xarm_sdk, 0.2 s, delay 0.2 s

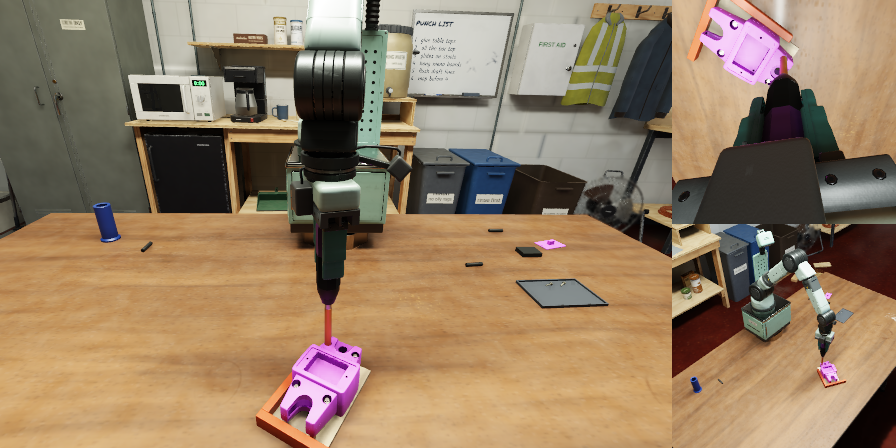R 481 -38 954, 0 1 -100, -97 -23 0, 32. Camera 877 -56 1187, -91 6 -41, 5 100 3
arm.set_servo_cartesian([480.6, -38.0, 953.6, -179.9, 0.3, -76.5])
arm.set_gripper_position(291)

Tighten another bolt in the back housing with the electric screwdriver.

arm.set_servo_cartesian([479.2, -37.5, 949.6, -180.0, 0.5, -76.4])
arm.set_gripper_position(2)
